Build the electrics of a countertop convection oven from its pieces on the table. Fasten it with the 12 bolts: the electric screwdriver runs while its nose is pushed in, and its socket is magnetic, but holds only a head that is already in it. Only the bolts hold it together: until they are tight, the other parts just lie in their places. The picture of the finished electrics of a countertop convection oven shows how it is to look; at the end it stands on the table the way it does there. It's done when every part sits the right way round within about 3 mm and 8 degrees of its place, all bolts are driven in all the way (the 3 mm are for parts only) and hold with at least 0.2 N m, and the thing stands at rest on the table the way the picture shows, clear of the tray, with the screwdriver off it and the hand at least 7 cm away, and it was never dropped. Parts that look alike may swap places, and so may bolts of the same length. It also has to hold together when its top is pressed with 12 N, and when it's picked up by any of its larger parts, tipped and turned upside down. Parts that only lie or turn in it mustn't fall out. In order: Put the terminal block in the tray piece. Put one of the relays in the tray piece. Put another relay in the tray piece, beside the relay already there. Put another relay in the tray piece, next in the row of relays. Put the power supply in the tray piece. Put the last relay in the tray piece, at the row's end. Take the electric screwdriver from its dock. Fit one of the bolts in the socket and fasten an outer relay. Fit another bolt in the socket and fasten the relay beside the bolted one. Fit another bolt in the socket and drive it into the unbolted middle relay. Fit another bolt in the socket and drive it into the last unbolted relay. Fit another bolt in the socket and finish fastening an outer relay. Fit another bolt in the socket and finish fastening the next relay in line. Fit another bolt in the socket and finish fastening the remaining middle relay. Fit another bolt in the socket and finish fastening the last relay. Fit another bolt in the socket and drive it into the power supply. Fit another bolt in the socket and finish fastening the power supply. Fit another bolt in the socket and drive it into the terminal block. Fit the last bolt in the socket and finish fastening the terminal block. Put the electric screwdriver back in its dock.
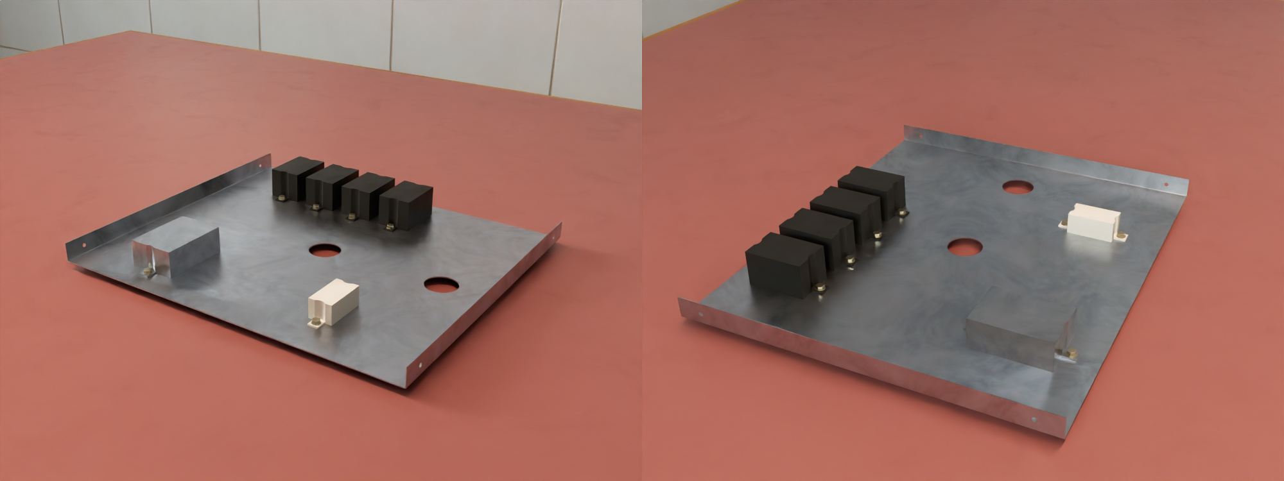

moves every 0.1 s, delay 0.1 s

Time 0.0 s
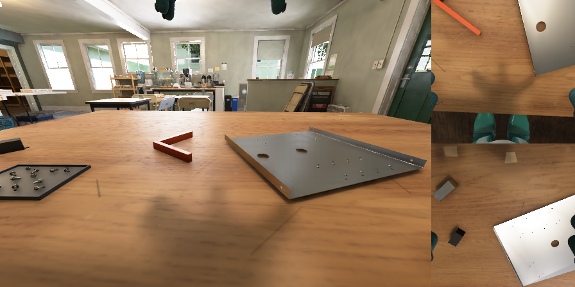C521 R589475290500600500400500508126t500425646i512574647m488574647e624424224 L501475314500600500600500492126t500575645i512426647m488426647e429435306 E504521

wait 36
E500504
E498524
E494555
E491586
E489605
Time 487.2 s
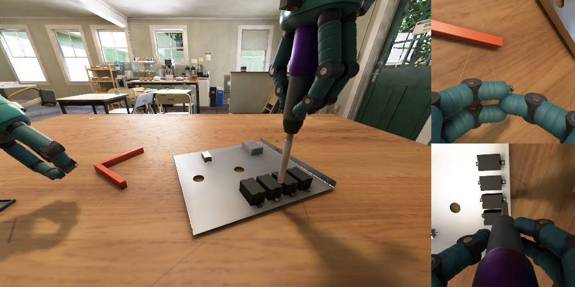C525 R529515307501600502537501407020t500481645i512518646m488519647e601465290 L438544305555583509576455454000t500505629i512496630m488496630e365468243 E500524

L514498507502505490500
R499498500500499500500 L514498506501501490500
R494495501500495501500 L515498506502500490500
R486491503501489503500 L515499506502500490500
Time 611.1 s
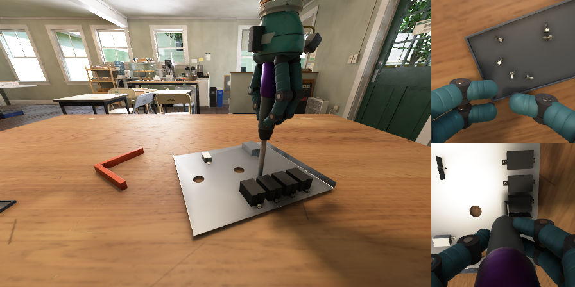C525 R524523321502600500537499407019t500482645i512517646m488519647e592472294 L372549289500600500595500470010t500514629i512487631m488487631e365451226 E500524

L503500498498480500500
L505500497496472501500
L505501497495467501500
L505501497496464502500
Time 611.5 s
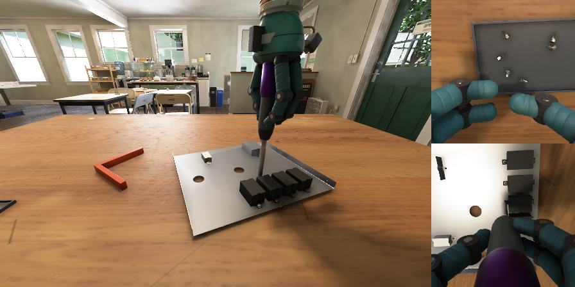C525 R524523321502600500537499407019t500482645i512517646m488519647e592472294 L374549288500600495600500503010t500514629i512487631m488487631e364451227 E500524

L506501497496463503500
L507501496496466503500
L506500497496470502500
L504500498497477502500
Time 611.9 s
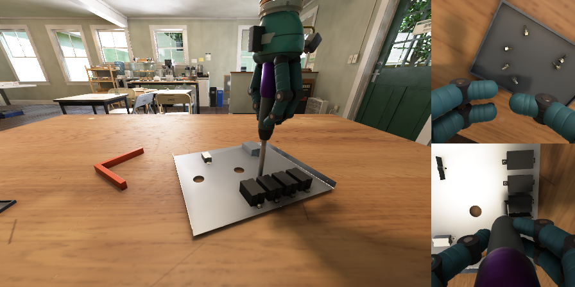C525 R524523321502600500537499407019t500482645i512517646m488519647e592472294 L377549286500599489585506553010t500514629i512487631m488487631e364453229 E500524

L503500499498485501500
L502500499499493501500
L500500499499497500500
hold
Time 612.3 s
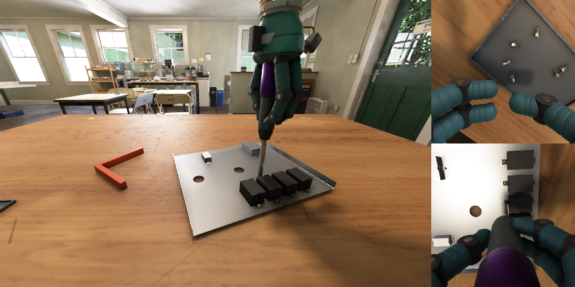C525 R524523321502600500537499407019t500482645i512517646m488519647e592472294 L378549286501599486573509568010t500514629i512487631m488487631e364454230 E500524

L500500500500500500500
hold
hold
hold
hold
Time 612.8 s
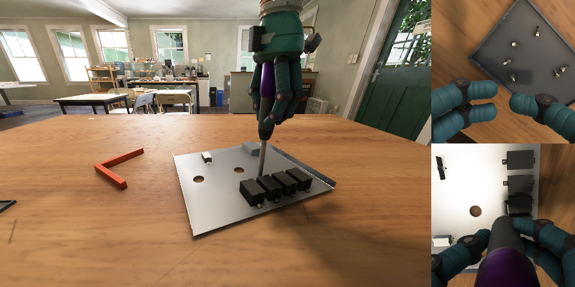C525 R524523321502600500537499407019t500482645i512517646m488519647e592472294 L378549286501599486572509568010t500514629i512487631m488487631e364455230 E500524

hold
hold
hold
hold
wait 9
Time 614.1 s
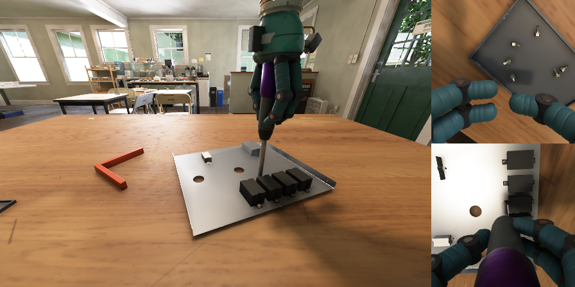C525 R524523321502600500537499407019t500482645i512517646m488519647e592472294 L378549286501599486572509568010t500514629i512487631m488487631e364455230 E500524

hold
hold
hold
hold
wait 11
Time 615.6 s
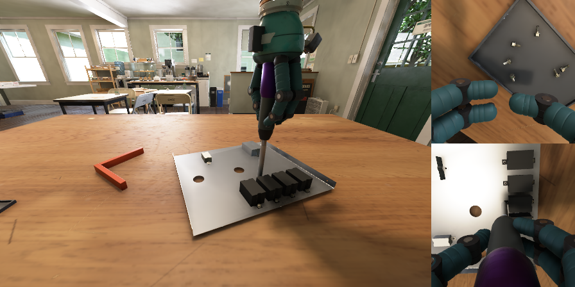C525 R524523321502600500537499407019t500482645i512517646m488519647e592472294 L378549286501599486572509568010t500514629i512487631m488487631e364455230 E500524

hold
hold
hold
hold
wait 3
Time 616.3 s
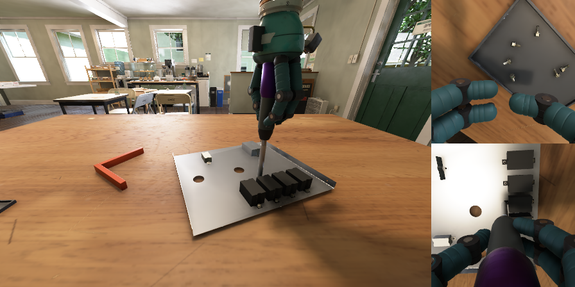C525 R524523321502600500537499407019t500482645i512517646m488519647e592472294 L378549286501599486572509568010t500514629i512487631m488487631e364455230 E500524

hold
hold
hold
hold
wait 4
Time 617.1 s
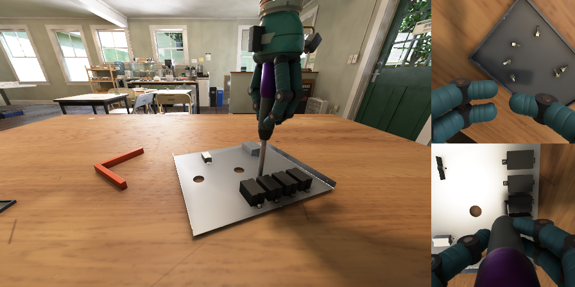C525 R524523321502600500537499407019t500482645i512517646m488519647e592472294 L378549286501599486572509568010t500514629i512487631m488487631e364455230 E500524

hold
R500498499 L499501500
R501498496 L499504500
R502498495 L498510501
R502499497 L498516502
R501500499 L498519502t500499500i500501500m500501500
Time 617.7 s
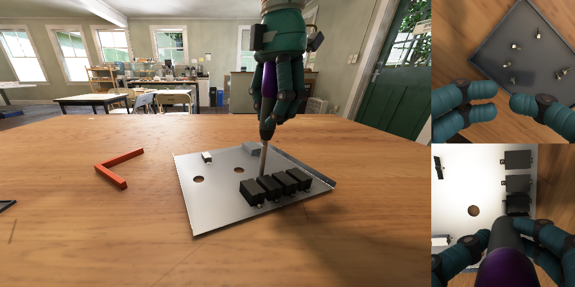C525 R524523320502600500537499407019t500482645i512517646m488519647e593472294 L377551286501599486572509568010t500514629i512487631m488487631e364456230 E500524

R500501499 L497520502
R500502499 L498518501
L500513501
R500501500 L500508501
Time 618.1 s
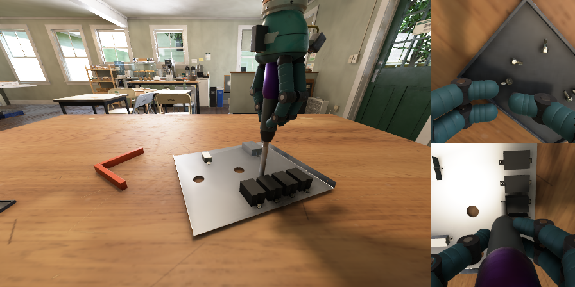C525 R524523320502600500537500407019t500482645i512517646m488519647e593472294 L377560286501599486572509568008t500513629i512488631m488488631e363460233 E500524

R500501500 L500505500
R500502500 L500503499
R500501501 L500502499
R499500501 L500502500
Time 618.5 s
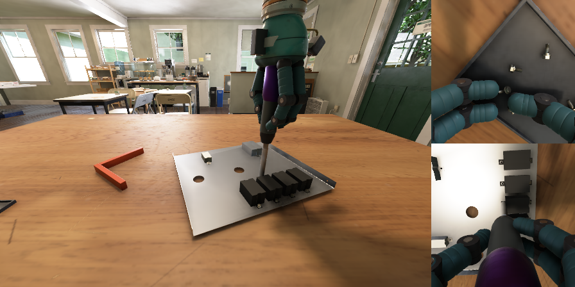C525 R524524320502600500537499407019t500482645i512517646m488519647e593473294 L377562287501599486572509568008t500513629i512488631m488488630e363462234 E500524

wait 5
Lt500501501
hold
hold
L499500500
hold
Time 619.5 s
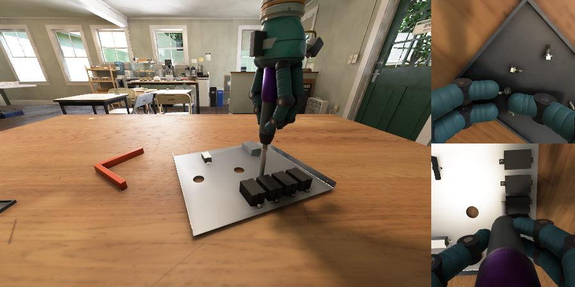C525 R524525320502600500537499407019t500482645i512517646m488519647e593473294 L377563287501599486572509568008t500513629i512488631m488488630e363462234 E500524

L500500500
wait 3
Lt500496500i500504500m500504500
L500500500t500495500i500505500m500505500
Lt500495500i500505500m500505500
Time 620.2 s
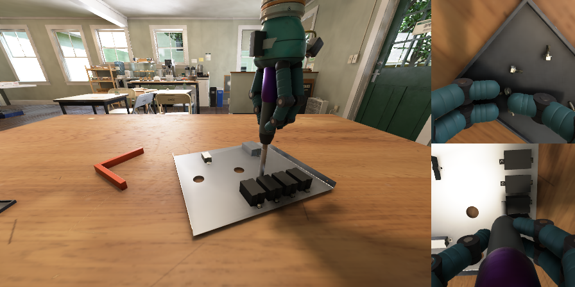C525 R524525320502600500537499407019t500482645i512517646m488519647e593473294 L376563287501599486572509568005t500511630i512490631m488490631e363462234 E500524

Lt500496500i500505500m500505500
Lt500501500i500501500m500501500
hold
Lt500500499i500501500m500500499
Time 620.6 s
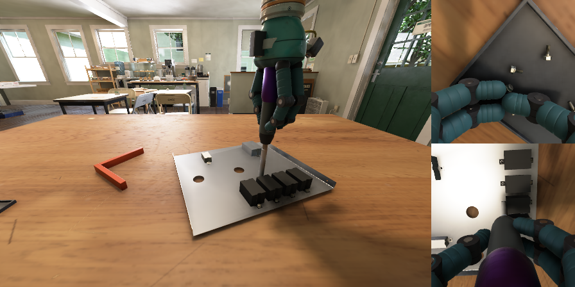C525 R524525320502600500537499407019t500482645i512517646m488519647e593473294 L376562287501599486572509568000t500508630i512494631m488494631e363462234 E500524

Lm500501500
hold
Lt500499500
hold
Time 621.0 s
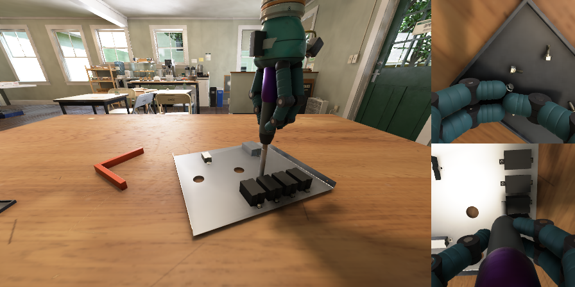C525 R524525320502600500537499407019t500482645i512517646m488519647e593473294 L376562287501599486572509568000t500509629i512494631m488495631e363462234 E500524

hold
hold
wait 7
Lt500498499i500502499m500501499
Lt500496498i500503498m500502498
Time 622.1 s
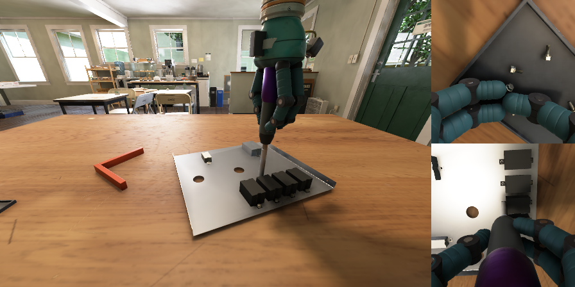C525 R524525320502600500537499407019t500482645i512517646m488519647e593473294 L376562287501599486572509568000t500508629i512494631m488495631e363462234 E500524

L500500500t500495497i500504497m500503498
L500498500t500495497
L500496500i500505497m500502499
L500494500
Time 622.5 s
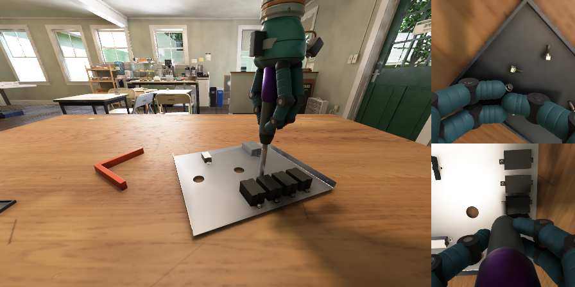C525 R524525320502600500537499407019t500482645i512517646m488519647e593473294 L376562287501599486572509568000t500507629i512494631m488497629e363462234 E500524

L500492500i500506497
L500490499
L500490499
hold
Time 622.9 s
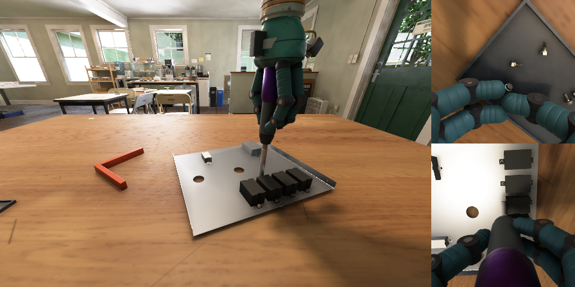C525 R524525320502600500537499407019t500482645i512517646m488519647e593473294 L376559287501599486572509568000t500507629i512493631m488497629e363460233 E500524

hold
hold
hold
hold
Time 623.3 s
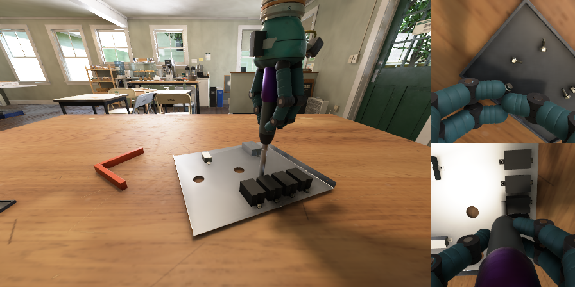C525 R524525320502600500537499407019t500482645i512517646m488519647e593473294 L376557287501599486572509568000t500507629i512493631m488497629e363459233 E500524

hold
Lt500496498m500502499
hold
hold
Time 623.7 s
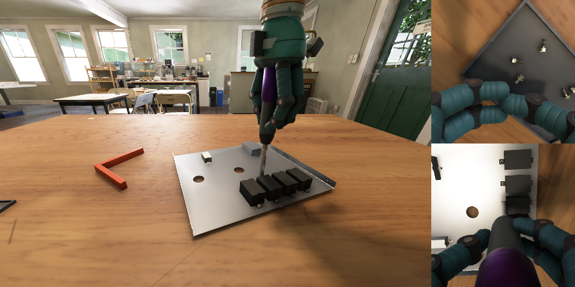C525 R524525320502600500537499407019t500482645i512517646m488519647e593473294 L376557287501599486572509568000t500505628i512497630m488497629e363459233 E500524

hold
hold
hold
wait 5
L500504500
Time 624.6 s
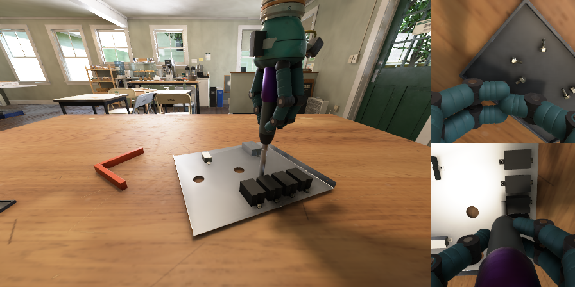C525 R524525320502600500537499407019t500482645i512517646m488519647e593473294 L376558287501599486572509568000t500505628i512497630m488497629e363459233 E500524

L499508499
L499510499
L500509500
L500507500
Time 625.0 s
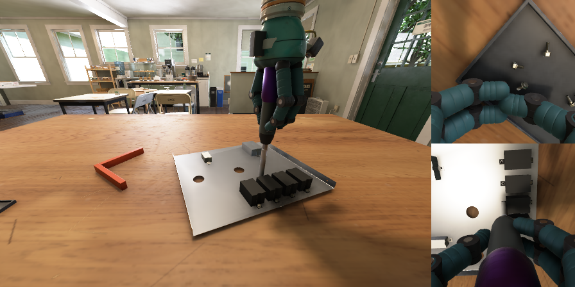C525 R524525320502600500537499407019t500482645i512517646m488519647e593473294 L376561287501599486572509568000t500505628i512497630m488497629e363461233 E500524

L500504500
L500502500t500500499i500500499m500499500
Lt500505501i500494500m500494501
Lt500509502i500491501m500491502
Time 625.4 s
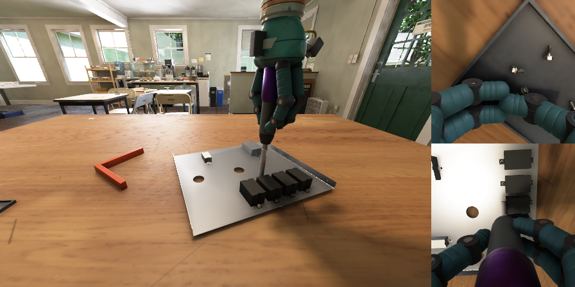C525 R524525320502600500537499407019t500482645i512517646m488519647e593473294 L376562287501599486572509568000t500506628i512496630m488496629e363462234 E500524

Li500492501
Lm500495501
Lt500503500
Lt500501500i500499500
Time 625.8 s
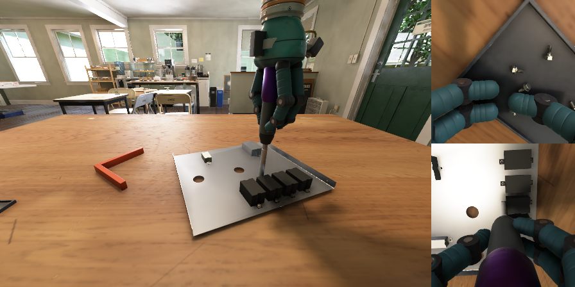C525 R524525320502600500537499407019t500482645i512517646m488519647e593473294 L376562287501599486572509568009t500514630i512488630m488488631e363462234 E500524

hold
hold
hold
L500497499
L501495499
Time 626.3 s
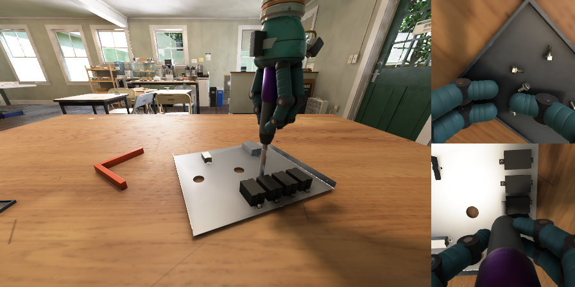C525 R524525320502600500537499407019t500482645i512517646m488519647e593473294 L376562287501599486572509568010t500514630i512487630m488487631e363462234 E500524

L501495500
L500496501
L499493500
L500489499502500500500
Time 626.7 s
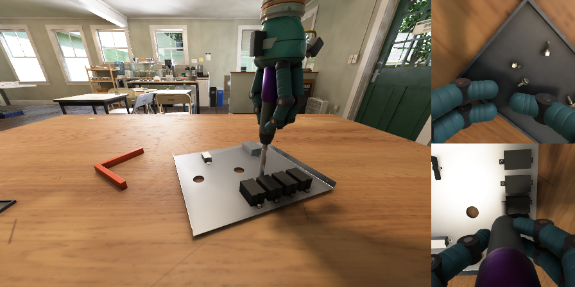C525 R524525320502600500537499407019t500482645i512517646m488519647e593473294 L376560287501599486572509568010t500514630i512487630m488487631e363461234 E500524

L501484498504500500500
L502481497505499500500
L502480497506499500500
L501481497507500500500
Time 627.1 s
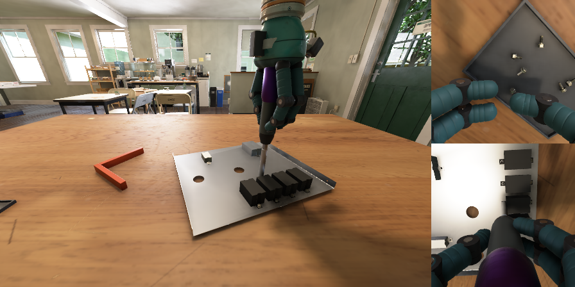C525 R524525320502600500537499407019t500482645i512517646m488519647e593473294 L377554286501600491572505569010t500514630i512487630m488487631e364455229 E500524

L501485498506500500500
L502491498503500500500
L501496499
L500499500501500500500
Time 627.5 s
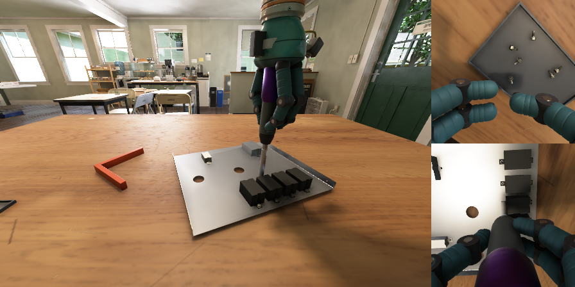C525 R524525320502600500537499407019t500482645i512517646m488519647e593473294 L377548285500600499572500570010t500514630i512487630m488487631e365448224 E500524

hold
L500500500
hold
hold
hold
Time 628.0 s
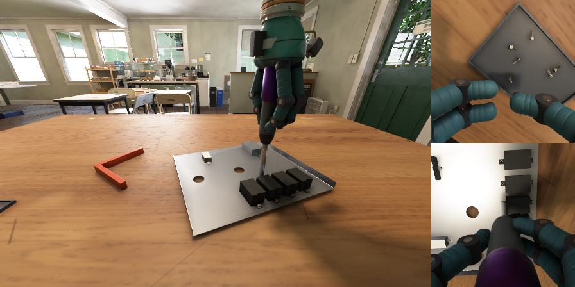C525 R524525320502600500537499407019t500482645i512517646m488519647e593473294 L378547285500600500572500570010t500514630i512487630m488487631e365448224 E500524

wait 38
R500500500
R500501500
R500502500
R500502501
R500504501
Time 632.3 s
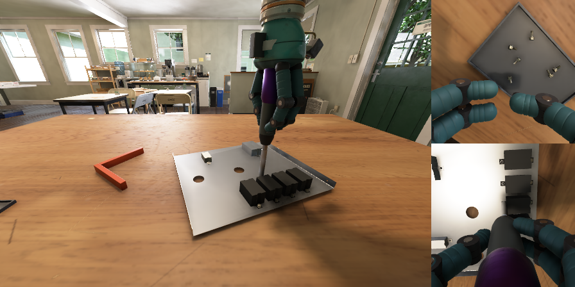C525 R524525320502600500537499407019t500482645i512517646m488519647e593473294 L378547285500600500572500570010t500514630i512487630m488487631e365448224 E500524

hold
R500504501
R499504500
R499505500
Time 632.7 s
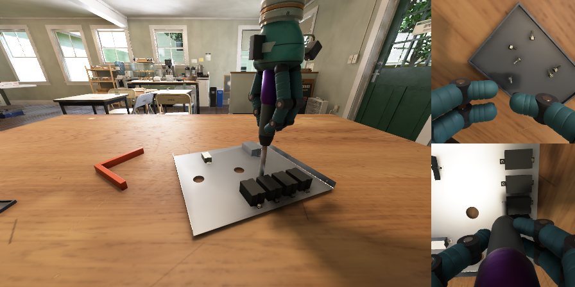C525 R524526320502600500537499407019t500482645i512517646m488519647e593474294 L378547285500600500572500570010t500514630i512487630m488487631e365448224 E500524

R499505499
R500504498
Rm500473489
R501504498
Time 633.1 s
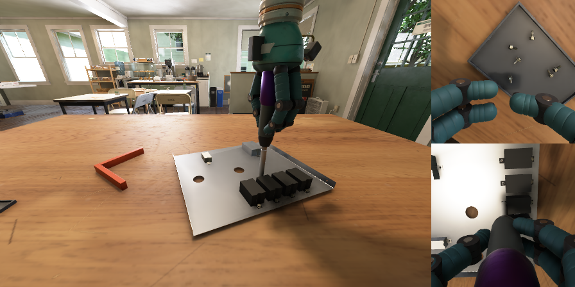C525 R524526320502600500537499407019t500482645i512517645m488519647e592474294 L378547285500600500572500570010t500514630i512487630m488487631e365448224 E500524

R502504499
R503504501
R503504502
hold
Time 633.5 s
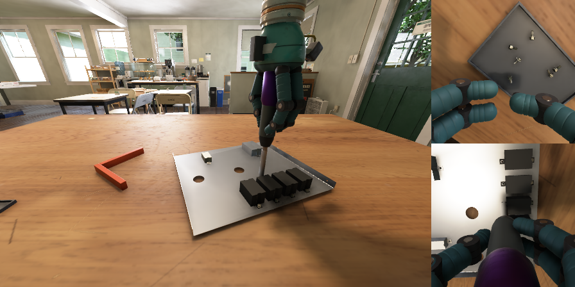C525 R524526320501600500537500407019t500482645i512517645m488519647e593474294 L378547285501600500572500570010t500514630i512487630m488487631e365448224 E500524

R501504502
R500504502
R500505501
R500505499
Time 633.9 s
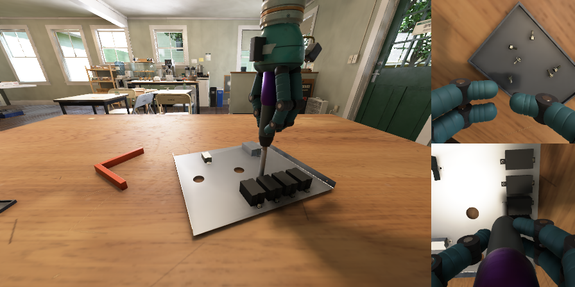C525 R524526321501600499537499407019t500482645i512517645m488519647e593474294 L378547285500600500572500570010t500514630i512487630m488487631e365448224 E500524

R500506498
R501508499
R501508499i500476489
hold
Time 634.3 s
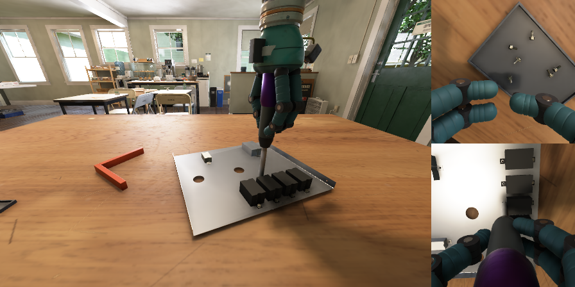C525 R524527320501600500537500407019t500482645i512517645m488519647e593474294 L378547285500600500572500570010t500514630i512487630m488487631e365448224 E500524

R501508499
hold
R501508499
hold
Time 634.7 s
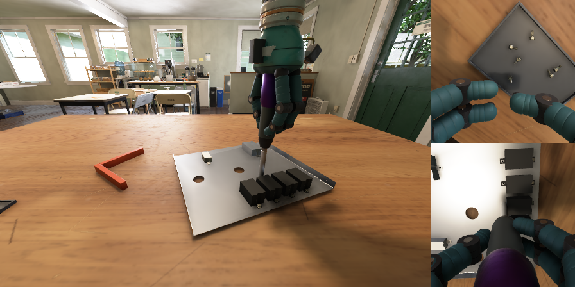C525 R524527320501600500537500407019t500482645i512517645m488519647e593474294 L378547285500600500572500570010t500514630i512487630m488487631e365448224 E500524

hold
hold
hold
hold
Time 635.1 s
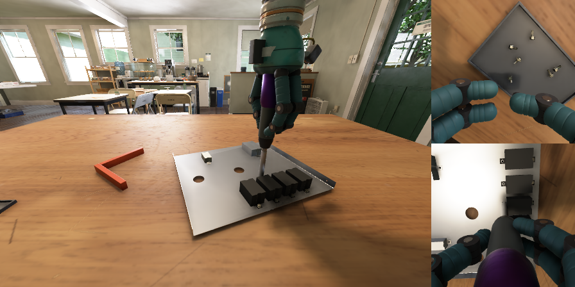C525 R524527320502600500537500407019t500482645i512517645m488519647e593474294 L378547285500600500572500570010t500514630i512487630m488487631e365448224 E500524

hold
hold
hold
Rm500473488
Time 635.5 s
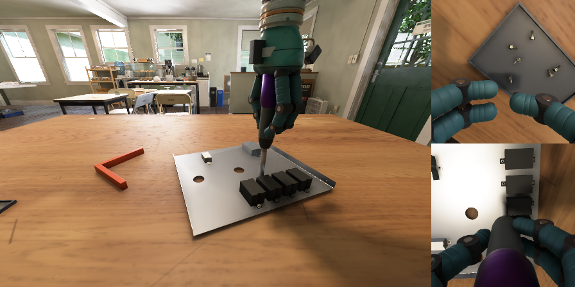C525 R524527320502600500537500407019t500482645i512517645m488519647e593475294 L378547285500600500572500570010t500514630i512487630m488487631e365448224 E500524

hold
hold
hold
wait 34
L500500501500498500500
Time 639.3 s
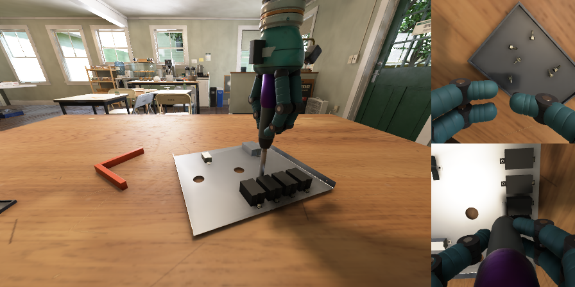C525 R524527320501600500537500407019t500482645i512517645m488519647e593475294 L378547285500600500572500570010t500514630i512487630m488487631e365448224 E500524

R501506499 L500501502499494500500
R501504500 L499501504499486500500
R501502500 L499501506499478499500
R500498499 L498501507499470499500
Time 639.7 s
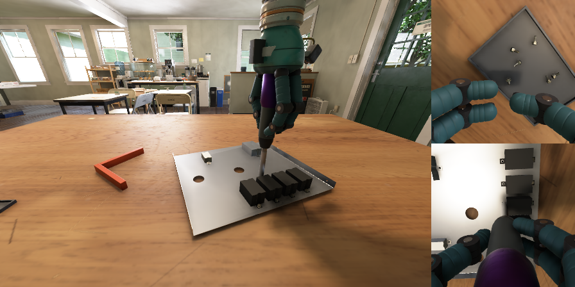C525 R524527320501600500537500407019t500482645i512517645m488519647e593474294 L377547286501600499561500580010t500514630i512487630m488487631e365449225 E500524

R500495499 L498502508498463499500
R499490500m500473488 L498502508498460499500
R499482501 L499502508498461499500
R500478500 L498502508498461500500
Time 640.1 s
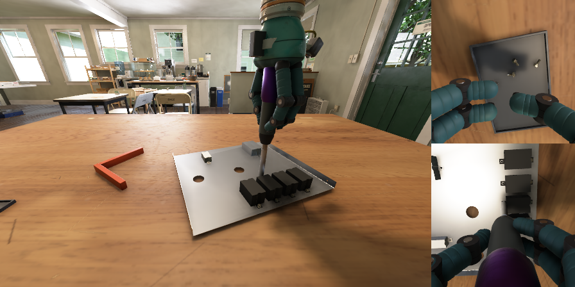C525 R524523320502600500537499407019t500482645i512517646m488519647e593473294 L377548290503600498510502599010t500514630i512487630m488487631e364451227 E500524

R500480499 L499503508497460500500
R500483500 L499502508497459500500
R500487500 L499502508497459500500
R500492499 L499502508497462500500
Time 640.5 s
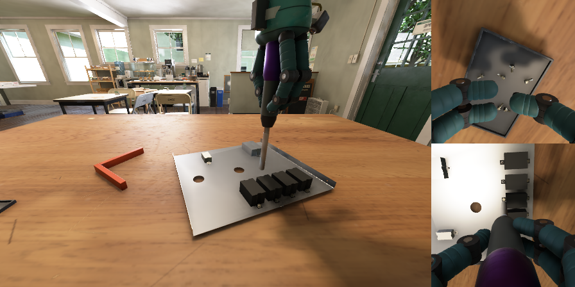C525 R524516320502600500537499407019t500482645i512517646m488519647e592469294 L376549293506600496452506587010t500514630i512487630m488487631e364455230 E500524

L499502507497467500500
R500499500 L499502505498475500500
L499502504499484500500
L500502502500491500500
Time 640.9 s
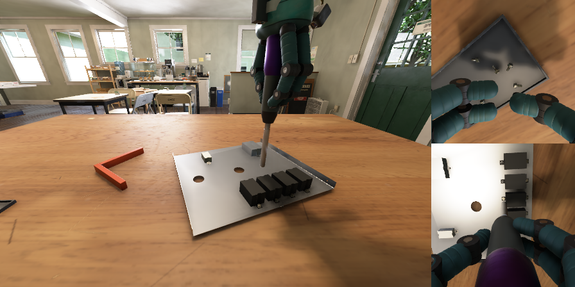C525 R524514320502600500537499407019t500482645i512517646m488519647e592468294 L376550296508600495419509558010t500514630i512487630m488487631e364458232 E500524

hold
hold
hold
hold
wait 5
